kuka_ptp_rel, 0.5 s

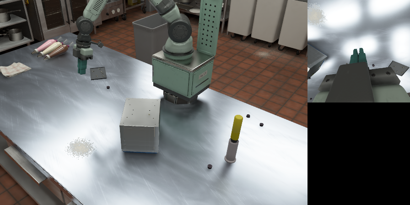R joints 49 34 17 111 -6 26 -27, 417 -298 214, 23 -1 -97, -7 -100 0, 6. Camera 1136 790 892, -62 -54 -57, -66 75 0

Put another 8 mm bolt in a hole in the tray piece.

PTP_REL {A1 2.84, A2 1.67, A3 14.85, A4 3.84, A5 -4.02, A6 -0.33, A7 -19.64}
GRIP(0.0)
